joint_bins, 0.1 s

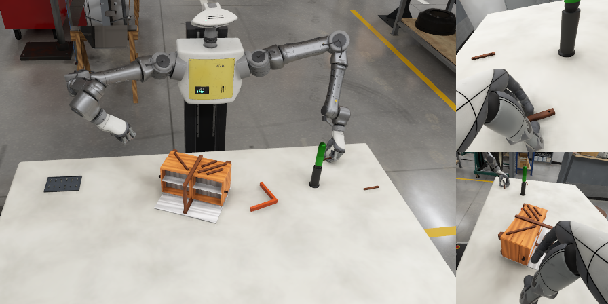R joints 51 80 -26 95 128 -98 -23, 523 -399 294, -41 7 -91, 38 92 -10, 12, tips 16 31 122, 18 71 124, 7 47 80, -11 43 71. L joints 62 110 -116 120 115 3 8, 376 547 4, -1 -42 -91, -97 -21 10, 7, tips 17 -34 122, 18 -67 123, 7 -47 80, -11 -44 71. Torso joints 651. Base. Camera 2007 -248 1333, -78 15 -60, 15 99 5

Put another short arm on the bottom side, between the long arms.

128 128 128 128 128 128 128 28 128 128 128 128 128 128 128 128 128 128 128 128 128 128 128 128 128 128 128 5 128 128 128 128 128 128 128 128 128 128 128 128 128 128 128 128
